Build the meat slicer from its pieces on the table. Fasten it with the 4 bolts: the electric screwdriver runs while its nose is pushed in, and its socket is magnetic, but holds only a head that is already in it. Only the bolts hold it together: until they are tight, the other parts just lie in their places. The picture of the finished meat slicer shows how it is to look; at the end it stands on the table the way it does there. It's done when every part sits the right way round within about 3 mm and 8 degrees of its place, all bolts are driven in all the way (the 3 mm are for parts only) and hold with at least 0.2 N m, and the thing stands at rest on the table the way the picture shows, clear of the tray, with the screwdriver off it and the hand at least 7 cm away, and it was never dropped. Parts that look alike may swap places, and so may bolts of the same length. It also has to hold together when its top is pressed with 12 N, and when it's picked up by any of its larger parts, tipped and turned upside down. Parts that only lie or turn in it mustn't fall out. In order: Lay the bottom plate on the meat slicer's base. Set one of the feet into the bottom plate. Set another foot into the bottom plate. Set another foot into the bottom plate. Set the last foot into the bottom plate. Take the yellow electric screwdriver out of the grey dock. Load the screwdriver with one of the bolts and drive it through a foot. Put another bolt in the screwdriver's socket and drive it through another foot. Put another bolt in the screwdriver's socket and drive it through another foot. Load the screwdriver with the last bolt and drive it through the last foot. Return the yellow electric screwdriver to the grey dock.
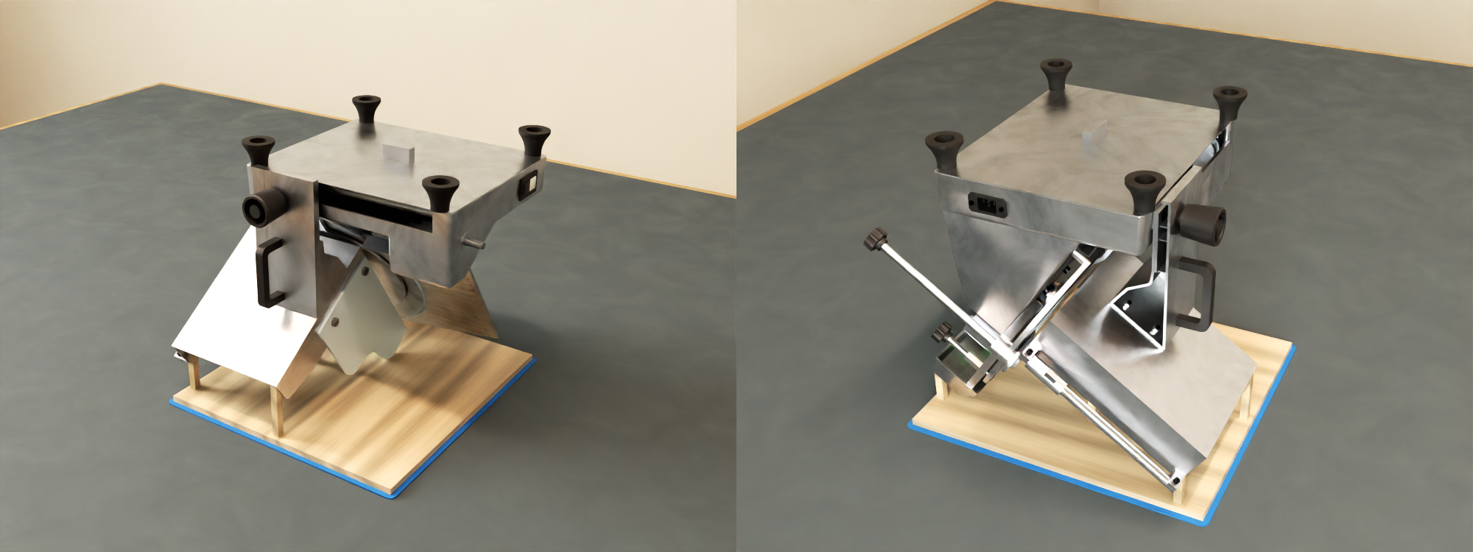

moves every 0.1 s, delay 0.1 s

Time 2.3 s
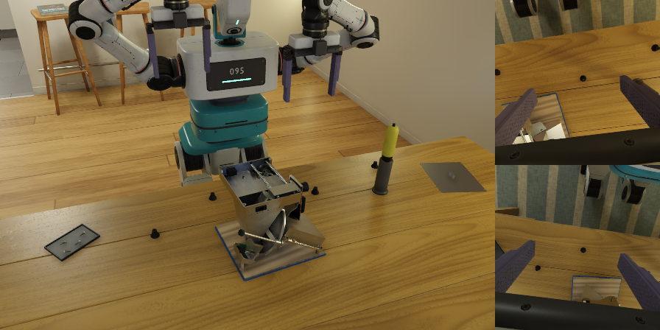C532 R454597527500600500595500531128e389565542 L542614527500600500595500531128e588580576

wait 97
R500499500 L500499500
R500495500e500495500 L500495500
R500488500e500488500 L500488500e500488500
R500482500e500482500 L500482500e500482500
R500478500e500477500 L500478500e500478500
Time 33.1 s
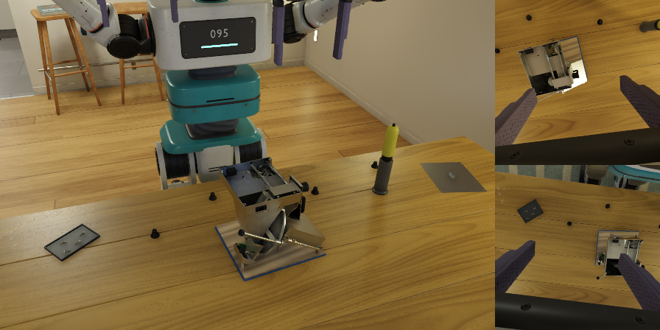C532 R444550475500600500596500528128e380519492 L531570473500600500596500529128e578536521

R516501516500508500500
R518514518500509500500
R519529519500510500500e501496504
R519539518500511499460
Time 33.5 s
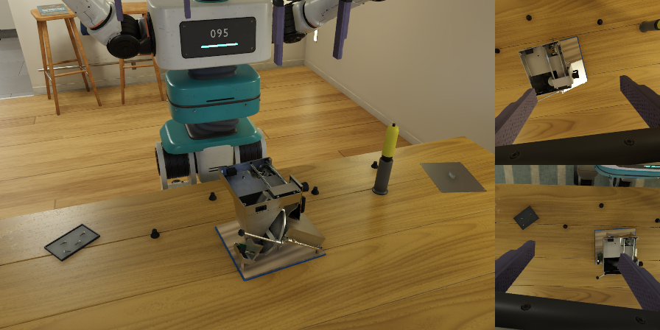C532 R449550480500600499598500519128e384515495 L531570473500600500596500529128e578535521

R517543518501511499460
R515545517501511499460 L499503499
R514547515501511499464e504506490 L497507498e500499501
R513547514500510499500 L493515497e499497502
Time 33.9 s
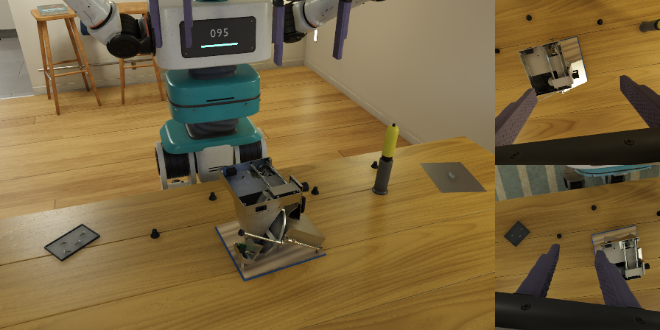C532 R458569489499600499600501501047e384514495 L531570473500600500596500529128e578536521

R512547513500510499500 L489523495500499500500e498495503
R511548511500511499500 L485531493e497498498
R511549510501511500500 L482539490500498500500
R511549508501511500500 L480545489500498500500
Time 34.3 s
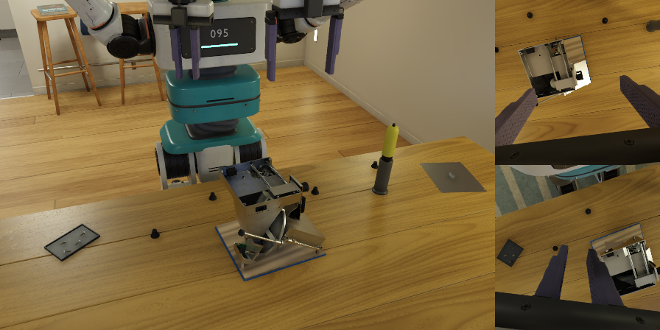C532 R463590495500600499599500485030e389515491 L527580471500600500595500530128e577534521

R510549507500511499500 L479547489500498501500
R508549507500510499500e525498493 L479546490499497500500e492514485
R507549507500510499500 L478545491499497500500
R507549506500511499500 L478546492499498500500
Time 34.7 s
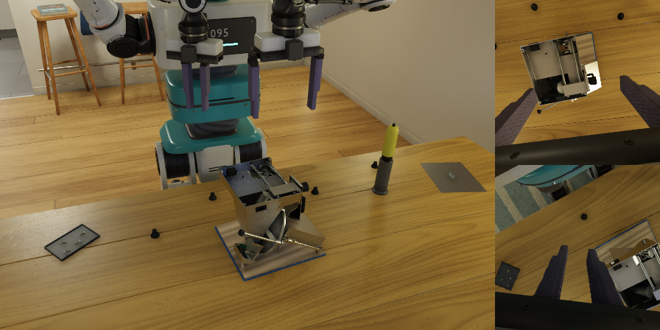C532 R467612498499600500595501469030e400514487 L518600466501600500594499534128e574541514

R507550506500511499500e543500495 L481547491500498501500
R506550506500511499500 L483545491500498501500
R506549506500511499500 L485541492499498500500
R505548506500510499500 L487534494
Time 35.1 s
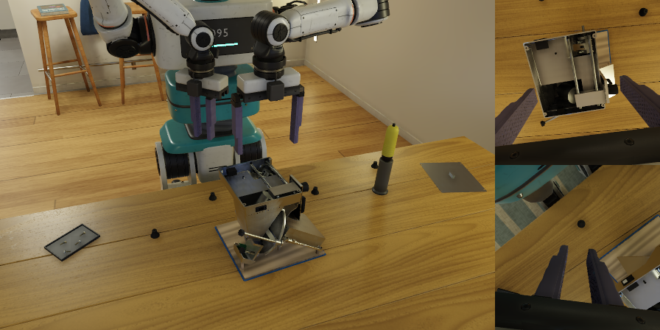C532 R470634501499600500588501453030e419514484 L509620462500600501593499537128e569549507

R504547504499510499500e560509512 L491527496499499500500
R503545502499510499500e558515512 L495519498
R502544501500509500500e545526498 L497511499
R502539500500507500500e529533486 L498505499500500501500
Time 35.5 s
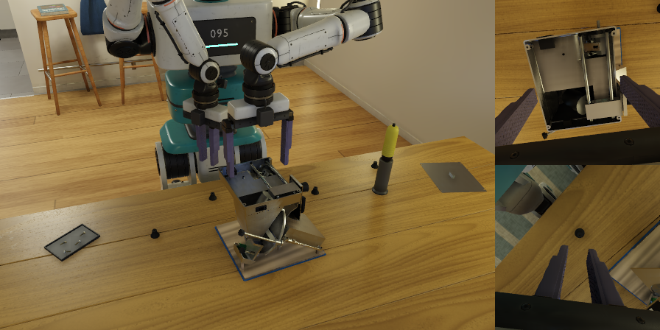C532 R472655503500600500580500440030e444520486 L505632461501600500592499539128e565555503

R502532500500505499500e515533481 L499502499
R503522501500504499500e505527482
R502514500e500519486
R501507500e497513489
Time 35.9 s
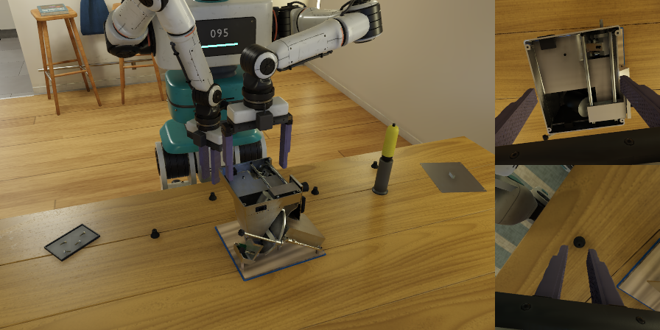C532 R472669503499600501575501434030e453533479 L504634460500600500592500539128e565556503

R500503500e494508491
hold
hold
hold
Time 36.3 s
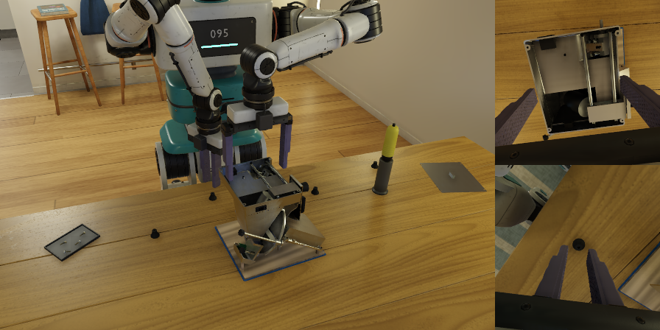C532 R473672503500600501575501433030e451538476 L504634460500600500592500539128e565556503

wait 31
L501499500500500500460
L504495501500499500460
L509490504500497500460
L516486507500494500460
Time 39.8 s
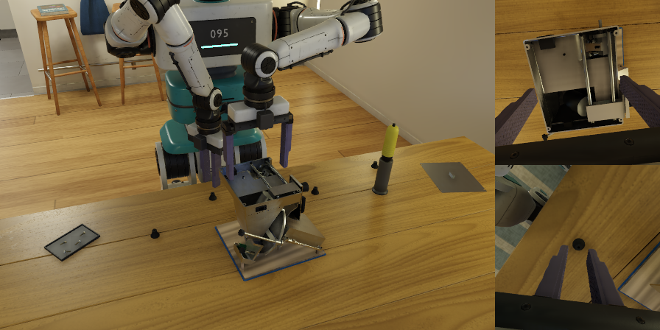C532 R473671503500600500575500433030e451537476 L505633460500600500592500539128e566555503

L525482510500490500460
L533479515500486500460
L538479520500482500460
L542483521501480500469
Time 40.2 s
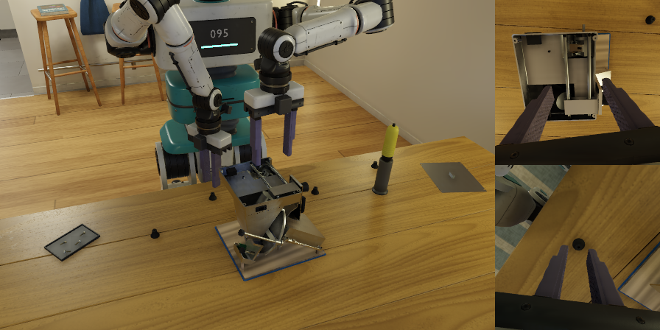C532 R473671503500600500575500433030e451537476 L515625465500600499585500552065e575551510

L545487521501480500500
L547489521501479500500
L547490522501479499500
L546492521501479499500e524500539
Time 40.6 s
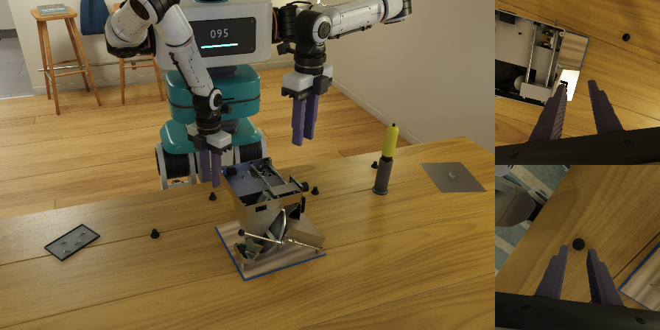C532 R473671503500600500575500433030e451537476 L535618474500600499565501576034e590550526

L546493521501479499500
L546494521501480500500
L548495521501480500500
L548496521500479499500e514508540
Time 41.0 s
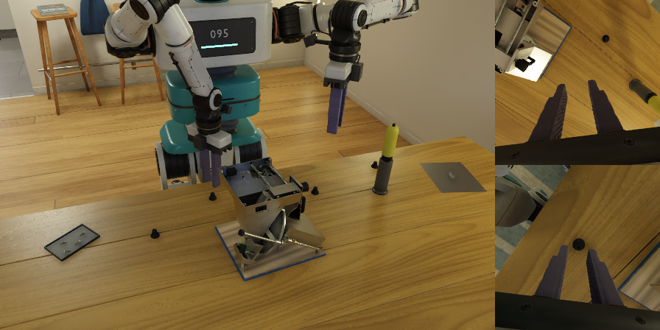C532 R473671503500600501575500433030e451537476 L555615483500600499539501592034e600552543

L548498522500479499500
R499500500 L548500523501479499500
L548501523501479500500
L547502522501480499500
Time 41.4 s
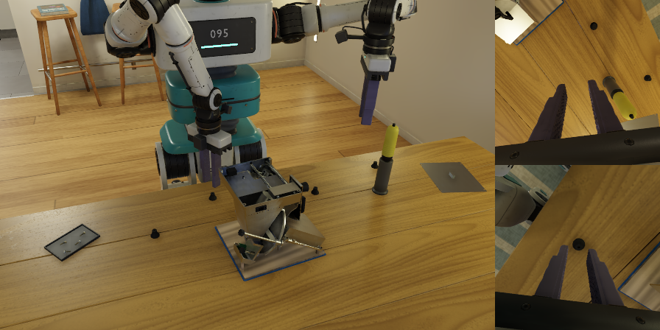C532 R473671503500600500575500433030e451537476 L576614492500600500508500600034e606557561

L547503522500480499500
L547504521500479499500
L547506521501479499500
L547509520501479499500
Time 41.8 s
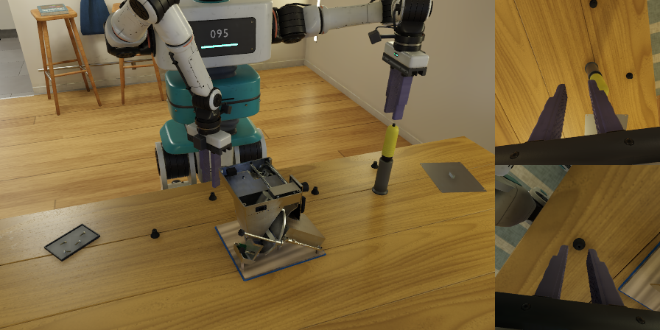C532 R472671503500600500575500433030e451537476 L597615502500600499476500597034e607565575

L547511519500479499500
L547512519500480500500
L546514519500480500500
L545515519500479499500
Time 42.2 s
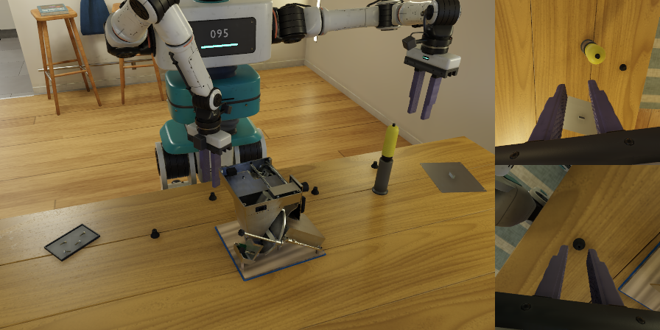C532 R472671503500600500575500433030e451537476 L617620510500600500447500585034e607570583

L544517519501479499500
L543520519500479499500
L542525519500480499500
L541528518500480499500
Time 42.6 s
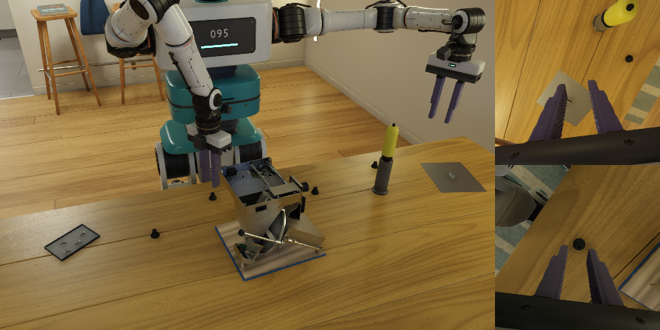C532 R472671503500600500575500433030e451537476 L637628519499600500423499564034e606572586

L539530516500479499500
L536534515500479499500
L532538514500480499500
L527541512500480498500e502498488
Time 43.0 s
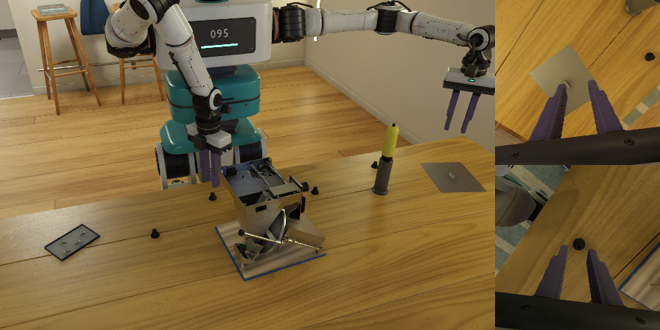C532 R472671503500600500575500433030e451537476 L654641526499600501407499537034e607573584

L521543510500481498500
L515543507500483499500
L511540504499486499500
L508534501499490499500
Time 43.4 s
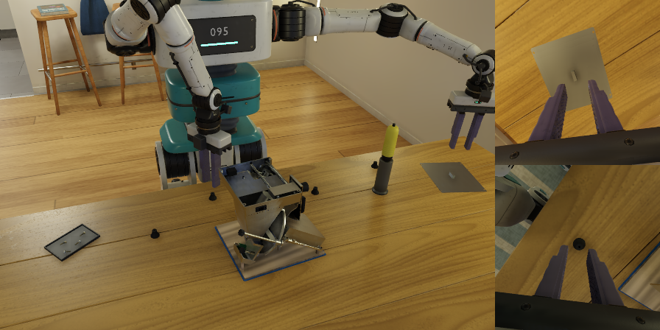C532 R472671503500600500575500433030e451537475 L663659531499600501400499509034e608573578

L505527501500493499500
L503518500500495500500
L501510500
hold
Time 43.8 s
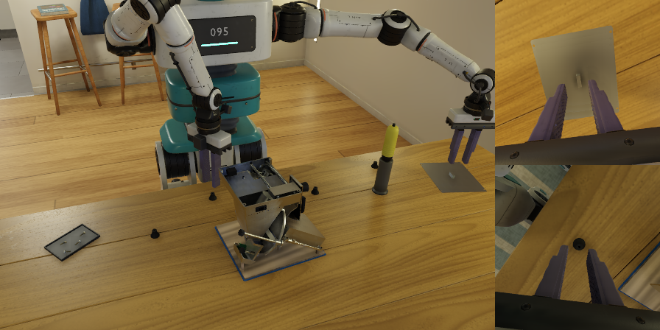C532 R472671503500600500575500433030e451537475 L666671532500600501400500497034e608577571

L500501499
hold
hold
hold
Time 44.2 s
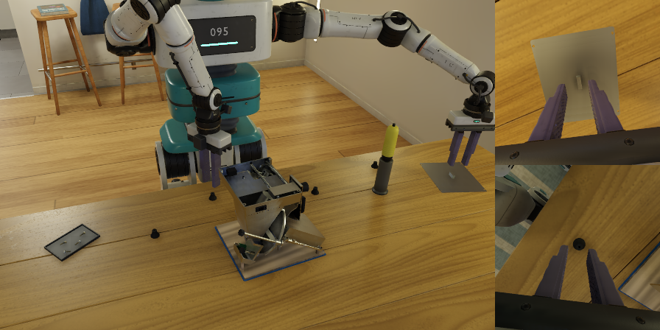C532 R472671503500600500575500433030e451537475 L666672532500600501400500497034e608577571

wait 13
L500501501
L500503501
L499506501500499500500
L498509501
L498513502
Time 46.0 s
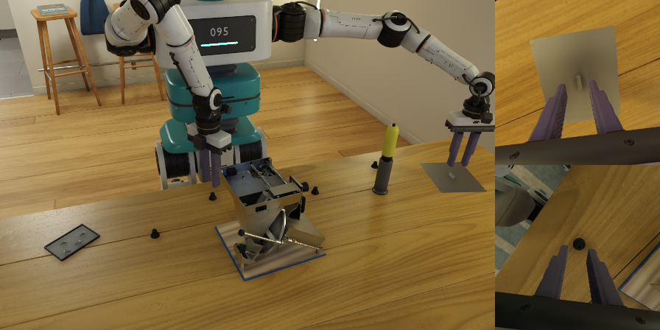C532 R472671503500600500575500433030e451537475 L666674532500600501400500496034e608577571

L499515501
L499515501
L499514500
L499512501
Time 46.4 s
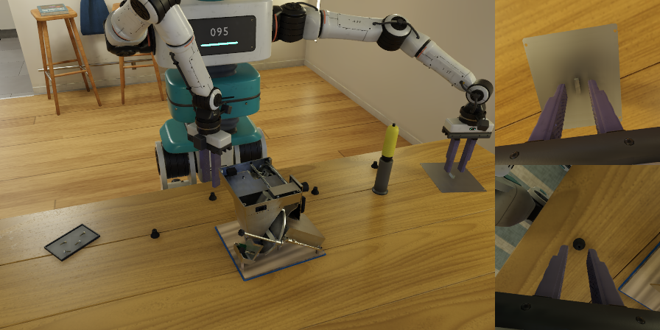C532 R472671503500600500575500433030e451537475 L665680533500600501400500496034e608580569

L500509500
L501506500
L500503499
L500501500
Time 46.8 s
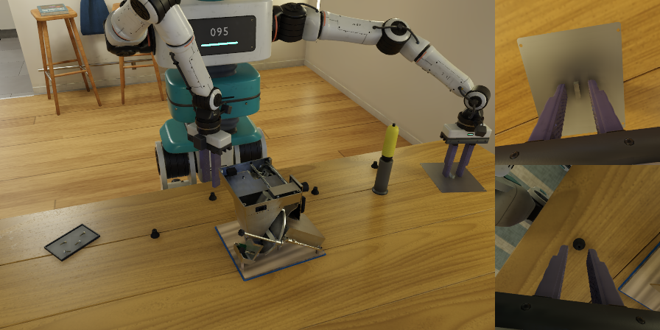C532 R472671503500600500575500433030e451537475 L665684533500600501400500496034e608582567

L500501500
L500501501500500499466
L500500500
hold
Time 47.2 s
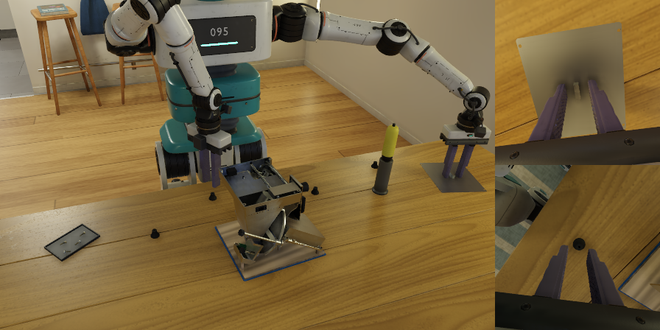C532 R472671503500600500575500433030e451537475 L665685533500600501400500496034e608582567

hold
hold
hold
hold
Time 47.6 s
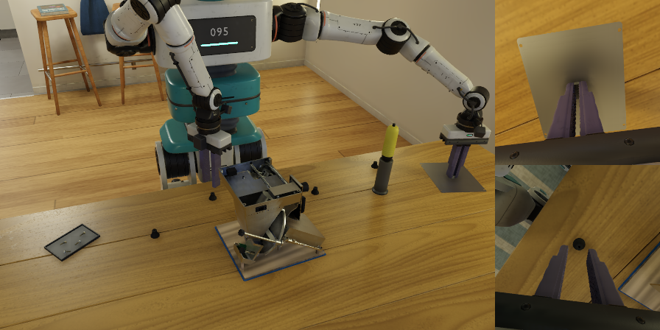C532 R472671503500600500575500433030e451537475 L665684533501600501400501496007e608582567

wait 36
L500498500
L500494500
L500485501500502500500
L500476500500504500500
L498467500500507501500
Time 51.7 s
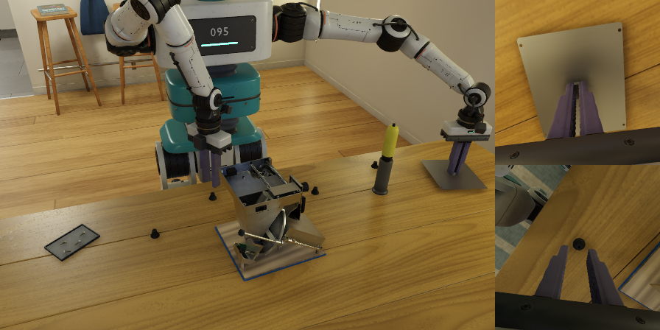C532 R472671503500600500575500433030e451537475 L665680533501600501400501498006e608580569

L495460498500510501500
L492454497500513500500
L490451496500515500500
L486451494500517501500
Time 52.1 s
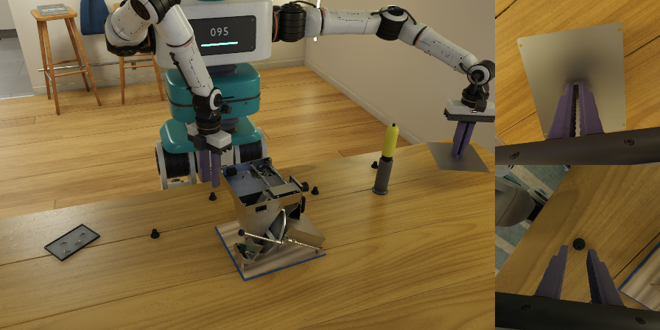C532 R472671503500600500575500433030e451537475 L662662532501600500401501515006e608575578

L481452492500518501500
L478453490500519500500
L476455488501519501500
L473458486501519501500
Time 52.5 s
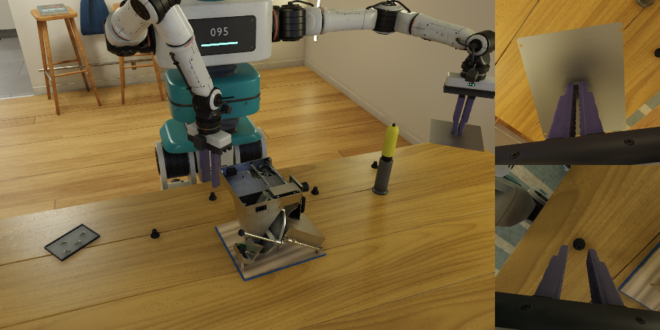C532 R472671503500600500575500433030e451537475 L654641528501600500409501541006e606573587

L470461485500519501500
L467463484500519501500
L464466482500519501500
L461470480501520501500
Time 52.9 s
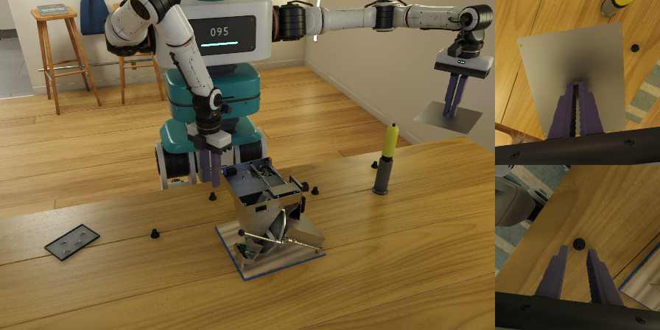C532 R472671503500600500575500433030e451537475 L641624522501600500424501565006e606572588

L459474480501520501500
L457477480500519501500
L455479479500519501500
L454481479500519501500e502489485
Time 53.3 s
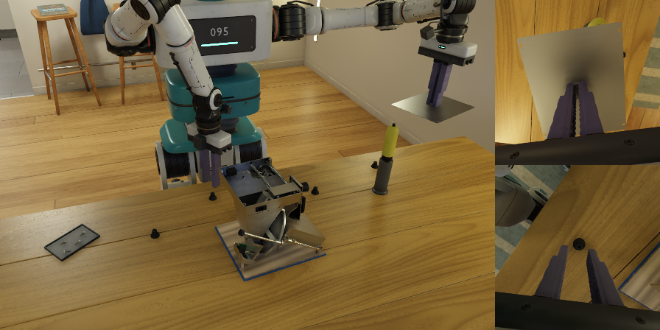C532 R472671503500600500575500433030e451537475 L626614515501600500443501582006e607570584

Re497501499 L453484478500519501500
L453486477500519501500e501485480
L453489477500519501500
L453489477500519501500
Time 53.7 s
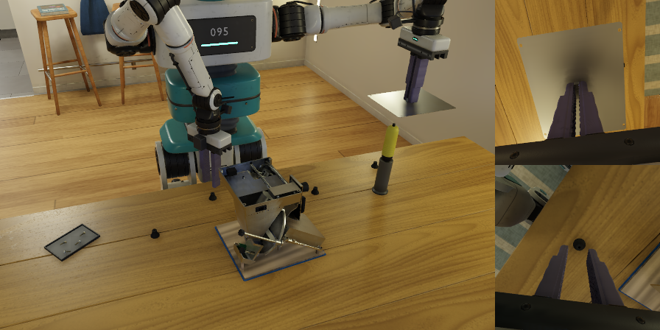C532 R472672504500600501575501433030e451538475 L606607506501600500469500595006e608566576

L452493479500520501500e497485474
L452493478500520501500
L452494478500519501500
L452496478500519501500
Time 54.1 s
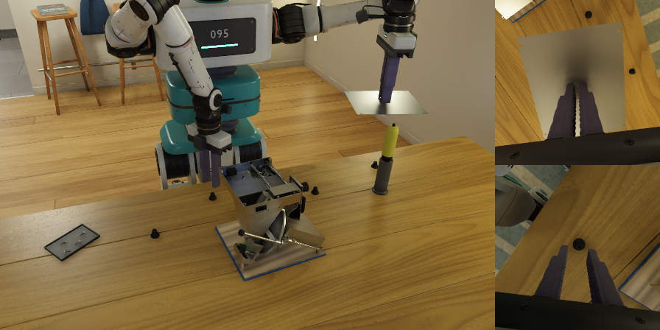C532 R472671503500600500575500433030e451538476 L582603495501600500502500600006e606558565

L453499478499519501500
L452500478499519501500e488485466
R500500500 L452502478499519500500
L452503477499519500500
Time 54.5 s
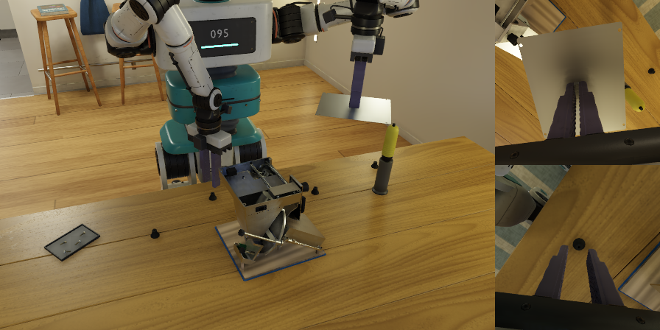C532 R472671503500600500575500433030e451538476 L561602486501600499531500595006e602552549

L453506478500519501500
L454508478500518501500
L455510477499518501500e477495463
L456512478499519500500
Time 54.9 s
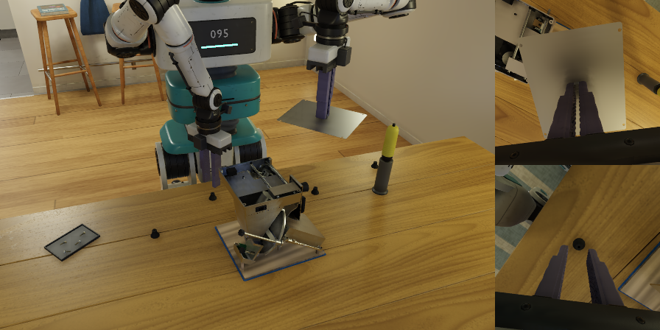C532 R472671503500600500575500433030e451537476 L541606476500600500556500583006e594549532

L456515479499519500500
L456518480500519501500
L458520480500519501500
L462525481499518501500e472509473
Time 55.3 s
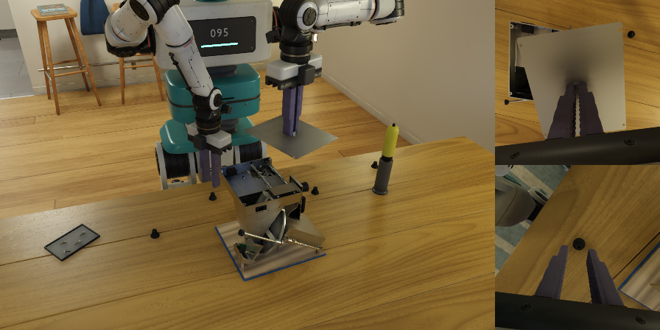C532 R472671503500600500575500433030e451538475 L521613467500600500578500563006e581549516

L467530484499517500500
L474531486499514500500
L481530489499510501500
L488525493499506501500
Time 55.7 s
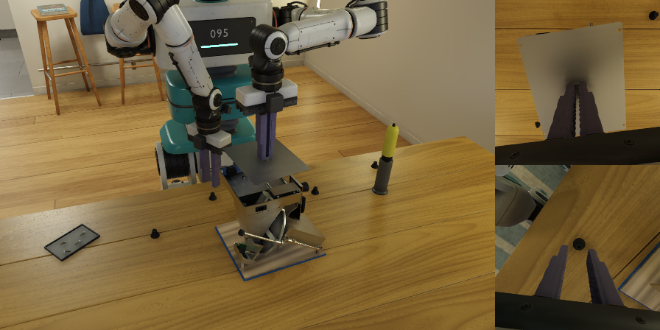C532 R472671503500600500575500433030e451537475 L508625461500600500590500543006e570554505

L493519497499504500500
L497512499
L500506500
L500503500
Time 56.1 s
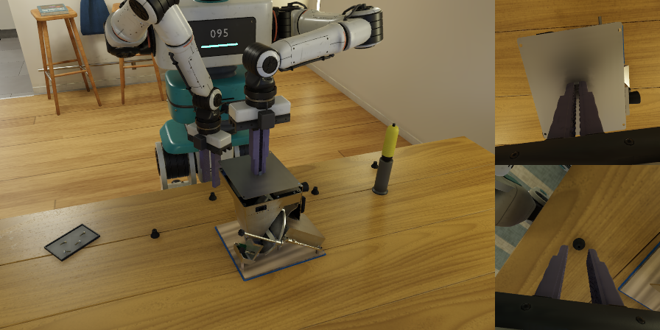C532 R472671503500600500575500433030e451537475 L505633459499600499592501539006e567559503

hold
L500500500
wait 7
L500501500
L500503500
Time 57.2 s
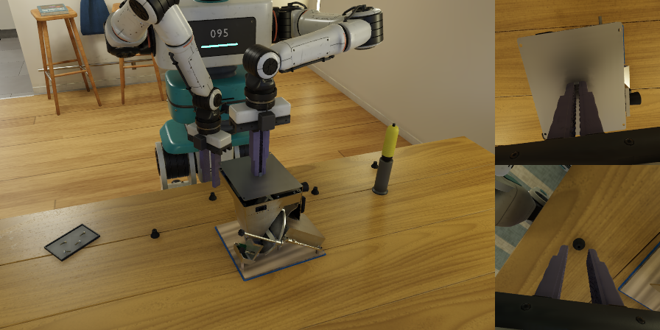C532 R472671503500600500575500433030e451537475 L505634459499600499592501539006e567560503

L500504501
L500505500
L500506500
L500506500
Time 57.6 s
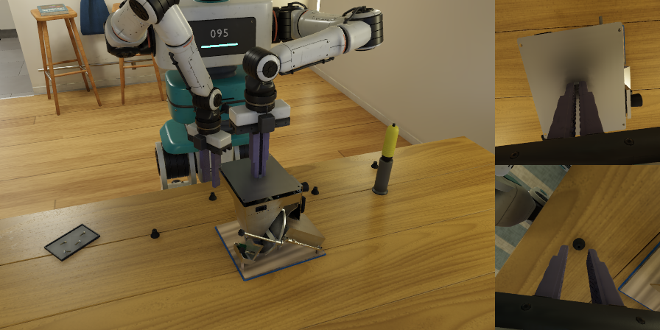C532 R472671503500600500575500433030e451537475 L505635460499600499592501539006e567561502

L500505500
L500503500
L500502500
hold
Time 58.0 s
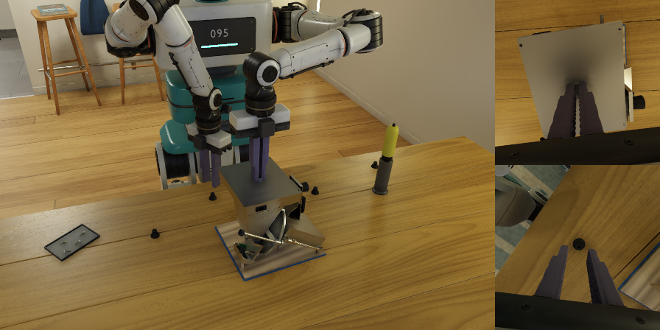C532 R472671503500600500575500433030e451537475 L505638459499600499592501539006e567562502

hold
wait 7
L500500501
hold
hold
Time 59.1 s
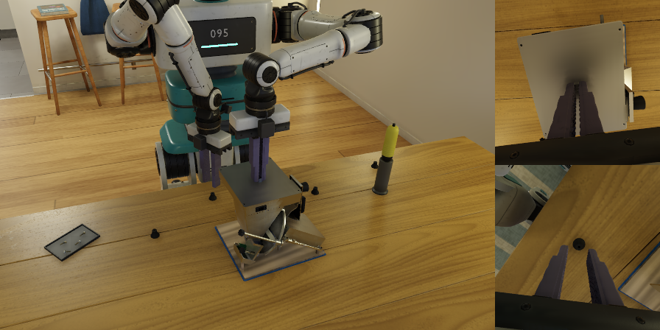C532 R472671503500600500575500433030e451537475 L505638459500600499592501539006e567562502

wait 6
L500500500500500500520
hold
hold
hold
hold
hold
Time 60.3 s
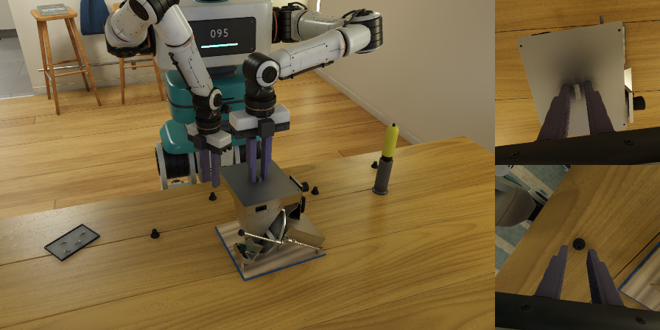C532 R472671503500600500575500433030e451537475 L505638460500600499592501539026e567562502

L500499500
L500497500
L500494500501499500500
L500490502
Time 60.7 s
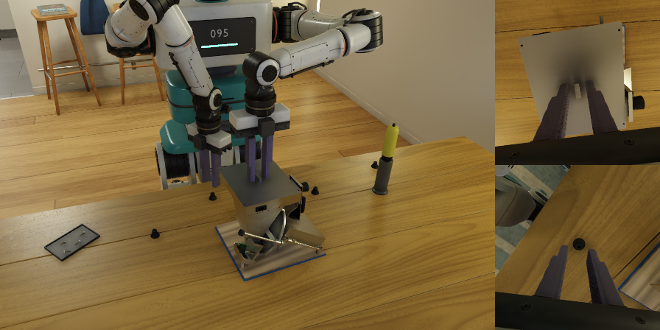C532 R472671503500600500575500433030e451537475 L505637460500600499592501539026e567562502

L500485504503497502518
L501481507507492504500
L501480510511487506500
L500481513515483509500
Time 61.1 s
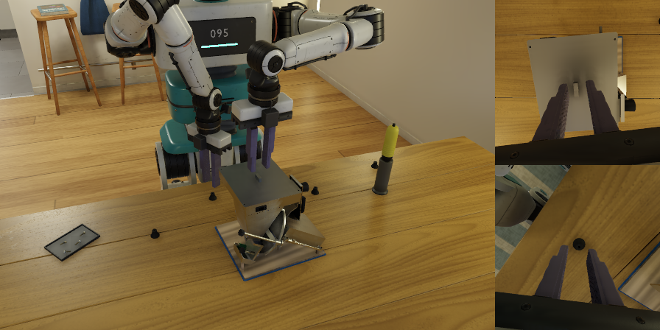C532 R472671503500600500575500433030e451537475 L505630462495600507588501547039e568560503

L499483515518479513500
L499484516519476516500e520510511
L499484516519475519500
L497483515517474521500
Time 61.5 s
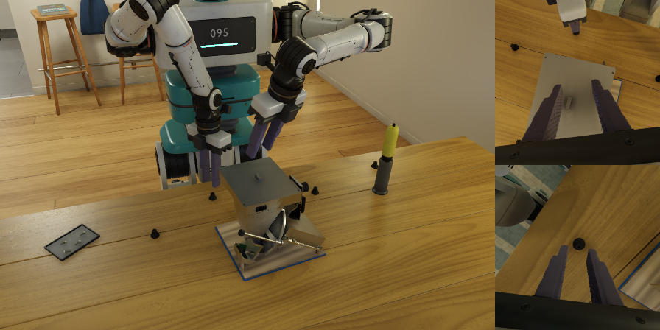C532 R472671503500600500575500433030e451537475 L505622469470592527568501573044e574562506

L497484514515474522500
L498483513513474524500
L498482512510474526500
L499482511508475526500
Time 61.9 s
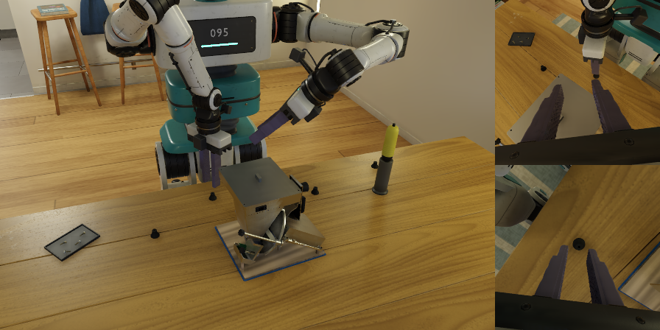C532 R472671503500600500575500433030e451538475 L504615474431568524534501594044e589572519

L499482509505475527500e531522558
L500482508502474527500
L501481509500476526500
L501482510498479523500
